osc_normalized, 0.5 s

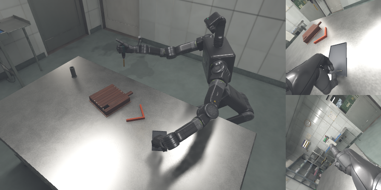R 803 -45 293, 76 65 3, 65 -76 -1, 0, tips 65 95 80, 22 42 69, 5 41 70, -12 39 69, -29 46 72. L 432 647 25, -5 7 -100, -54 84 8, 0, tips 18 -36 107, 19 -58 108, 6 -43 74, -10 -40 66, -21 -39 59. Base. Camera 507 1293 1059, 5 -73 -68, -100 -7 1

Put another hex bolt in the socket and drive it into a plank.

[0.000, 0.000, 0.000, 0.000, 0.000, 0.000, 1.00, 0.000, 0.000, 0.000, 0.000, 0.000, 0.000, 0.000, 0.000, 0.000, 0.000, 0.000, 0.000, 0.000, 0.000, 0.000, -0.023, -0.016, -0.022, 0.006, 0.002, -0.014, 1.00, 0.000, 0.000, 0.000, 0.000, 0.000, 0.000, 0.000, 0.000, 0.000, 0.000, 0.000, 0.000, 0.000, 0.000, 0.000, 0.000, 0.000, 0.000]
